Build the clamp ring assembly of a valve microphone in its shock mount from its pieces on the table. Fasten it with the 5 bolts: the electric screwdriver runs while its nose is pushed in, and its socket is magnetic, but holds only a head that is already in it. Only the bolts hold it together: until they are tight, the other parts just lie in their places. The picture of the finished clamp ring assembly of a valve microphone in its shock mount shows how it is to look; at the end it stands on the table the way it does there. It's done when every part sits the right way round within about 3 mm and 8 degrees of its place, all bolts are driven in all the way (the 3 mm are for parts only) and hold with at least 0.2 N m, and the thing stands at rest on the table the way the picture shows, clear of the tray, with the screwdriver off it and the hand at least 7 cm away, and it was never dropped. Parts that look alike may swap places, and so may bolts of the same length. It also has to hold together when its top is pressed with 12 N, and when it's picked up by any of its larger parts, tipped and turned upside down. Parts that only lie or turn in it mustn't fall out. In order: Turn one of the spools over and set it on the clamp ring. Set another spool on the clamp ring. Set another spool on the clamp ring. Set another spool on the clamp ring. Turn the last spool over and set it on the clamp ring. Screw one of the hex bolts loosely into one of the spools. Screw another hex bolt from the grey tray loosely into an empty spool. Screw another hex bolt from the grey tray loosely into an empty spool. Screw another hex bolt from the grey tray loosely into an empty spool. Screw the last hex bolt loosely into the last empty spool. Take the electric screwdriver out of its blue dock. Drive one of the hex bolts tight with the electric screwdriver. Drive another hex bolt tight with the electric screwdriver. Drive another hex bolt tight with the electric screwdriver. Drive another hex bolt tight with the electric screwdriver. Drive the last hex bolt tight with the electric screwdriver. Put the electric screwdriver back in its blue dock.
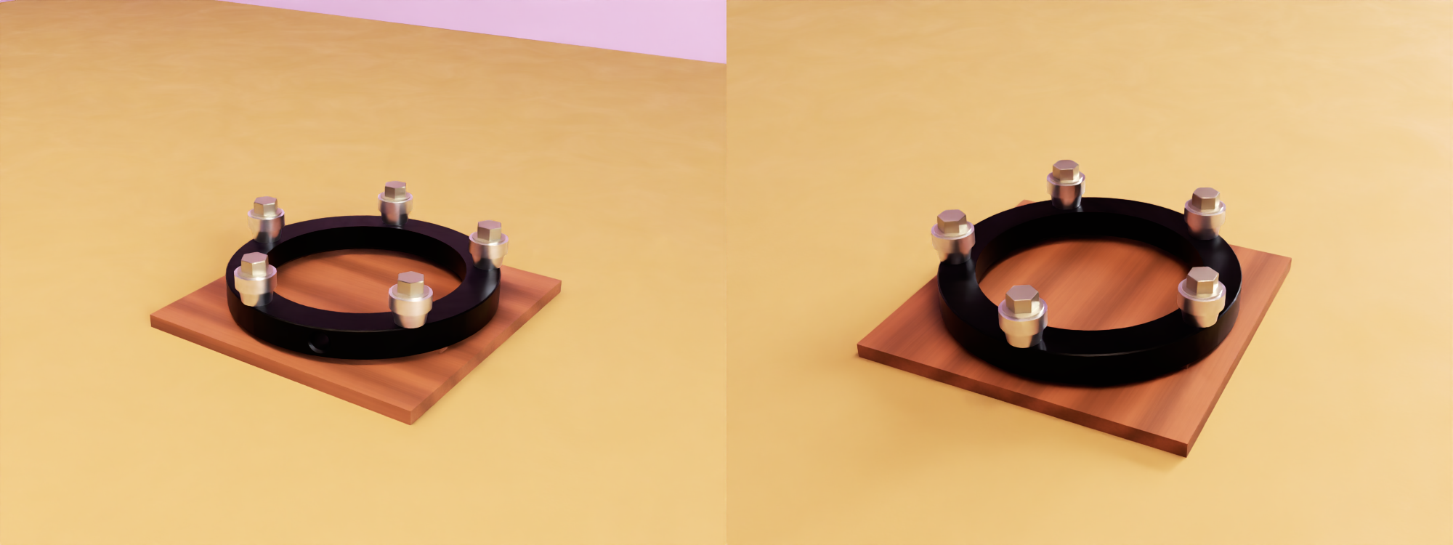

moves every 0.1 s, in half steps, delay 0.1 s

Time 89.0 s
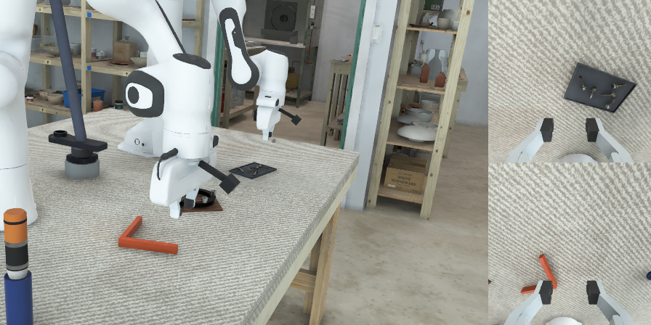C517 R475598479500600500463500407040e397473526 L528606680500600499473499404039e453470694

L520506604501486498500
L520506604501488498500
L519504606502488501500
L519504606502486501503
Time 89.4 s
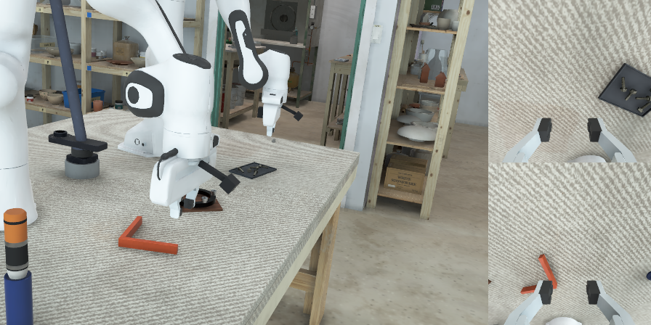C517 R475598479500600500463500407040e397473526 L532608702500600499482499402043e457471700

L518504603501486498500
L518504603501486498500
L518504603502486501500e520514542
L520504604502488501500
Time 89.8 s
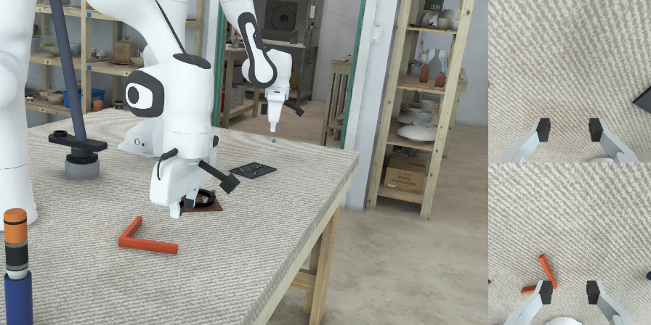C517 R476598479500600500463500407040e397473526 L536609724500600499491499400046e461473707

L520504604500488500500
L520504604501486498503
L519506602501486498500
L518510594500488500504
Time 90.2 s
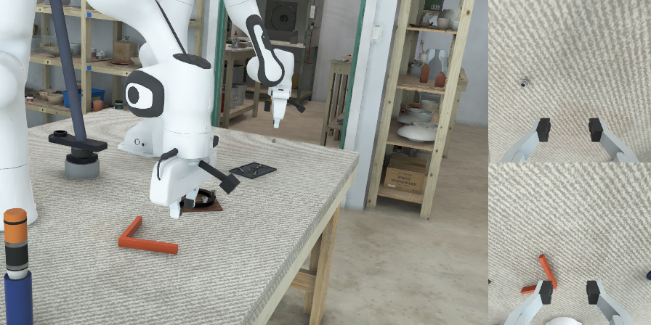C517 R475598479500600500463500407040e397473526 L540610747500600499501499400046e466476716

L515524580500490500500
L511544561503492499500
L505552536
L503546512
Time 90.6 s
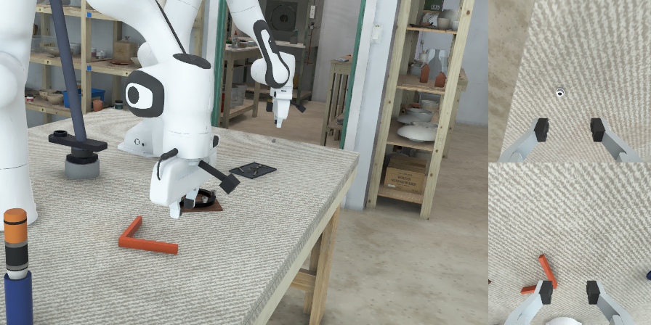C517 R475598479500600500463500407040e397473526 L543615764500600499508499400050e472482724

L502530501
hold
hold
hold
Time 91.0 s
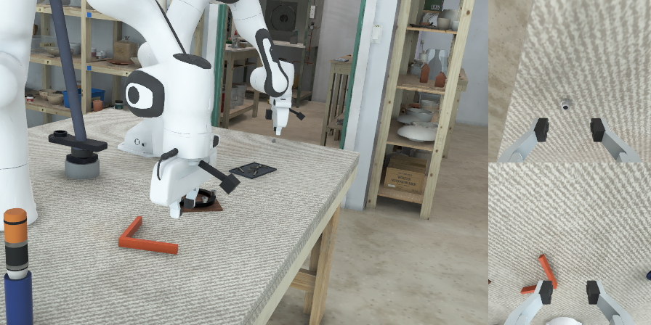C517 R476598479500600500464500407040e397473526 L543622766500600500509500400050e476486728

L500500500
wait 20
L497504501500500500485
L494516504
L489530508500500500478
L490534507
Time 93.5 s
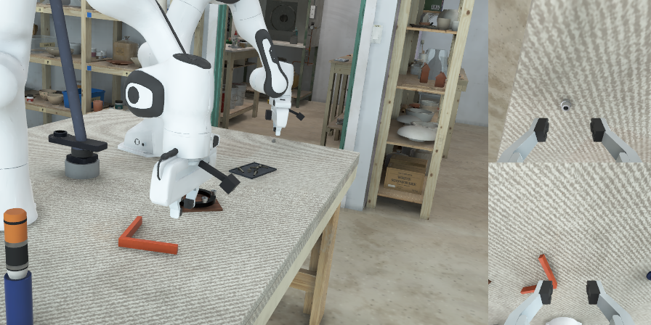C517 R476598479500600500463500407040e397473526 L543623766500600500509500400045e476487728

L493530506
L496522503
L497516501
L500508500
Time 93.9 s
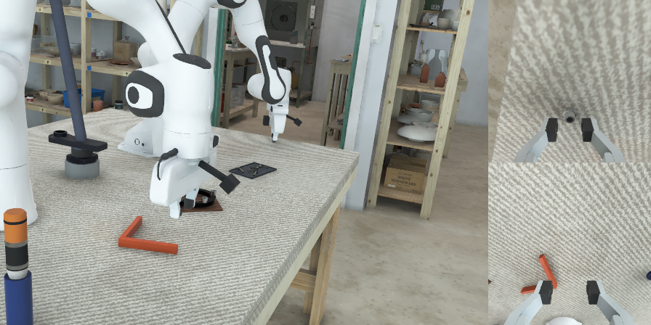C517 R475598479500600500463500407040e397473526 L541629767500600500509500400028e479490731

L500504500
hold
L500500500500500500482
hold
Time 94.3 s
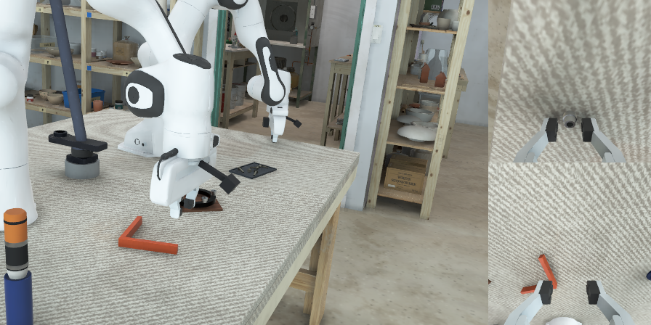C517 R476598479500600500463500407040e397473526 L541630767500600500509500400028e480491731

hold
hold
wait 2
L501500498500500500497
L501500498500500500497
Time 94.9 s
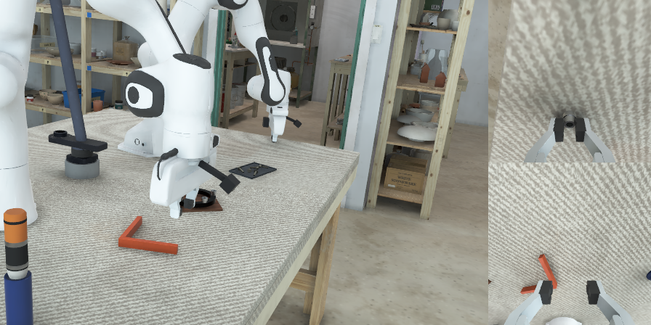C517 R476598479500600500463500407040e397473526 L541630767500600500509500400013e480491731

L500500500500500500497
L499500502500500500506
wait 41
R500500504501500498500 L500496500
R504498520508502497500 L500482500
R507496537514500493503 L499462497497500501500
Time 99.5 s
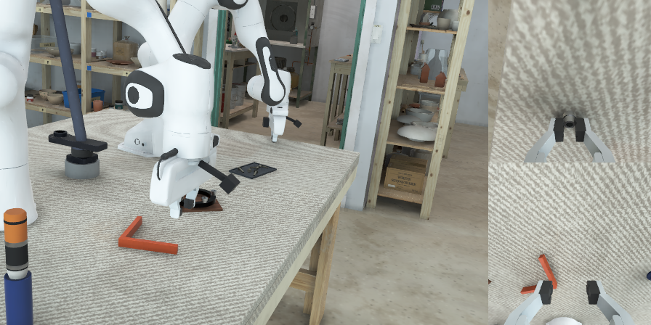C517 R475598480500600500463500407040e397473526 L541630767500600500509500400013e480491731

R510494553519500491500 L496446485495500502500
R511494567525500490497 L489440466491502505500
R512492578530500488500 L482454434484506506500
R511492585535500487493 L476468409478508510500
